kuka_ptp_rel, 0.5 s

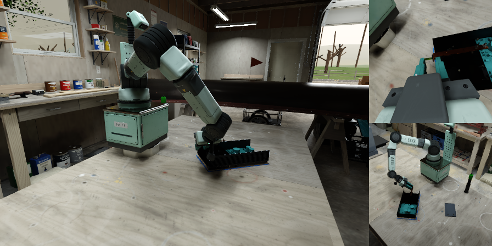R joints 44 70 40 105 -11 56 -131, 334 -7 86, -49 58 -65, 77 63 -1, 26. Camera 613 -800 418, -40 88 -26, 91 42 1

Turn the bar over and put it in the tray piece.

PTP_REL {A1 -0.62, A2 3.04, A3 -1.05, A4 -1.98, A5 -0.83, A6 -0.66, A7 -0.87}
GRIP(0.0)
